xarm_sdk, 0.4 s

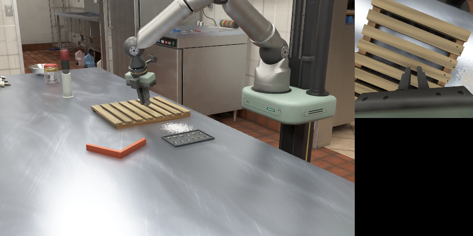R 551 -143 57, -22 -12 -97, -46 89 -1, 14. Base. Camera 1164 1214 455, -46 -83 -30, -87 49 0
arm.set_servo_cartesian([551.2, -142.9, 57.3, -179.7, -14.8, -152.7])
arm.set_gripper_position(108)
base.move(0.0, 0.0, 0.0)

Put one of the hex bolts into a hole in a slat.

arm.set_servo_cartesian([556.0, -67.9, 55.4, -179.6, -23.1, -138.0])
base.move(0.0, 0.1, 0.0)
